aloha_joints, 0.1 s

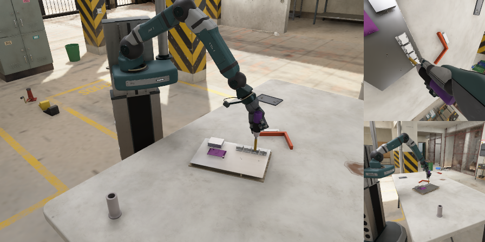R joints -45 52 93 -3 -105, 555 448 163, 85 3 -53, -40 69 -60, 0, tips 71 93 78, 22 50 86, 5 41 73. Torso joints 716. Base. Camera 1520 -132 815, -85 21 -48, 26 96 -4
[-0.791, 0.907, 1.617, -0.050, -1.836, 0.00, 0.071, 0.093, 0.078, 0.022, 0.050, 0.086, 0.005, 0.041, 0.073, 0.716, 0.000, 0.000, 0.000]

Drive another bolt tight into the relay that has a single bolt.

[-0.794, 0.906, 1.619, -0.048, -1.832, 0.00, 0.064, 0.096, 0.080, 0.022, 0.048, 0.080, 0.005, 0.042, 0.066, 0.716, 0.000, 0.000, 0.000]
